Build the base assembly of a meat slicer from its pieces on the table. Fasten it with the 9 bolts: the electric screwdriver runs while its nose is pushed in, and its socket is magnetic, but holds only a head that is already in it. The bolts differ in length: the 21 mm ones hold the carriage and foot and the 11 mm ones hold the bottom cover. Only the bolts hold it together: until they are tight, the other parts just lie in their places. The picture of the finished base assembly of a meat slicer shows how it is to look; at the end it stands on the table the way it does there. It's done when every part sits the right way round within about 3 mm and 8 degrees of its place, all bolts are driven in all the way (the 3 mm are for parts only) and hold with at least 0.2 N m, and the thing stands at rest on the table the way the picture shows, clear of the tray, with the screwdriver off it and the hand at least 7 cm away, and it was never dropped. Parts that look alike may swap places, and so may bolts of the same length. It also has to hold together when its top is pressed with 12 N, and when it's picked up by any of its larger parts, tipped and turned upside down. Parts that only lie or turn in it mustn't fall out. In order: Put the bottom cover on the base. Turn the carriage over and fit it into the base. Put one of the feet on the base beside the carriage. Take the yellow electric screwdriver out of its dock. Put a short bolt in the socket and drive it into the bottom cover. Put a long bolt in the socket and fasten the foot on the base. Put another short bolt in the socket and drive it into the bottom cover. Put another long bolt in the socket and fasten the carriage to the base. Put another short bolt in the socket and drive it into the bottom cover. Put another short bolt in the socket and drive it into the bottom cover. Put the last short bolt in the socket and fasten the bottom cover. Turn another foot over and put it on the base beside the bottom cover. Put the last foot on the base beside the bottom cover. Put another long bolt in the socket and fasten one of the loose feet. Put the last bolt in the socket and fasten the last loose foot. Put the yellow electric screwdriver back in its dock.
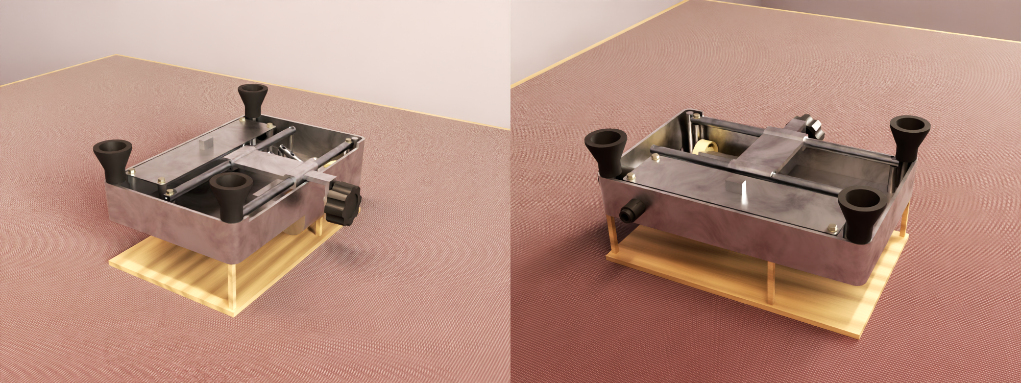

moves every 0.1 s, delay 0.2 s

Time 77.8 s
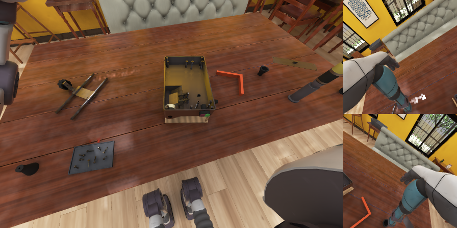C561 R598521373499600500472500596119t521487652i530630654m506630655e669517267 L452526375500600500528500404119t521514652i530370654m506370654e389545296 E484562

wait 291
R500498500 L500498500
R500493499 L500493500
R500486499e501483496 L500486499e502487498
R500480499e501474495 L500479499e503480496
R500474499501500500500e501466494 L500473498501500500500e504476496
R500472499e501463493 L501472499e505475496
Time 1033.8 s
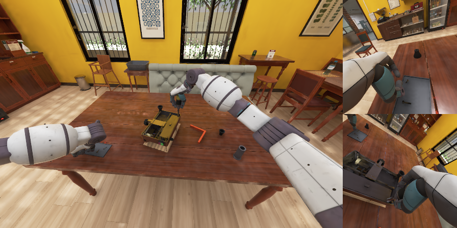C538 R512612416511599506414506550022t521531652i533574654m509573654e596579315 L365657351482596520592508539003t524458633i527425635m508445593e343560266 E500538

hold
Ri498487495
R501503500t509522495
hold
hold
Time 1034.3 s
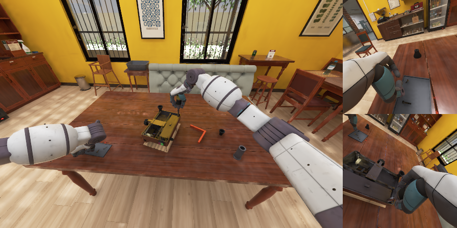C538 R512612416511599506413506549022t519531652i533573654m509573654e596579315 L365657351482596520592508539003t524458633i527425635m508445593e343560266 E500538

hold
Rt510522494i498488495
hold
hold
hold
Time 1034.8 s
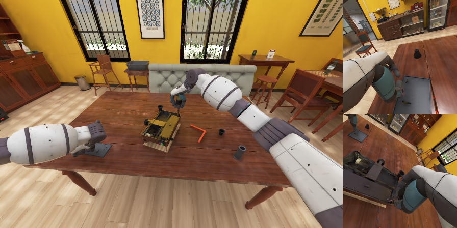C538 R512612416511599506413506550022t520531652i534574654m509574654e596579315 L365657351482596520592508539003t524458633i527425635m508445593e343560266 E500538

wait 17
Rt507521495
hold
hold
Rt507521494
hold
hold
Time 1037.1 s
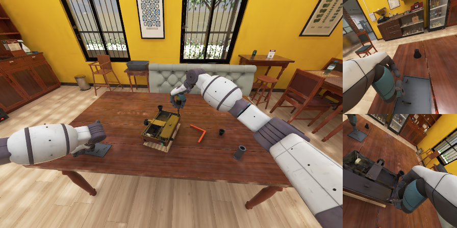C538 R512612416511599506414506550022t521531652i534574653m509573654e596579315 L365657351482596520592508539003t524458633i527425635m508445593e343560266 E500538

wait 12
R500504499
hold
hold
R499504500
R499505500
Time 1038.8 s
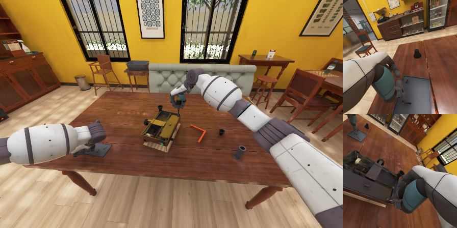C538 R512612416511599506414506550022t522531652i534574653m509573654e596579315 L365657351482596520592508539003t524458633i527425635m508445593e343560266 E500538

hold
hold
hold
R500505499
hold
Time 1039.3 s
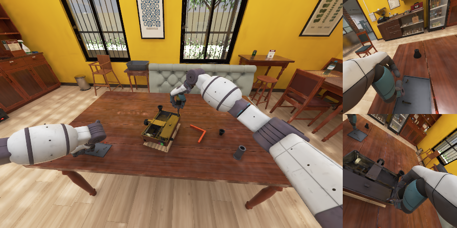C538 R512612416511599506414506550022t522531652i534574653m509573654e596579315 L365657351482596520592508539003t524458633i527425635m508445593e343560266 E500538

hold
hold
hold
hold
Re489520497
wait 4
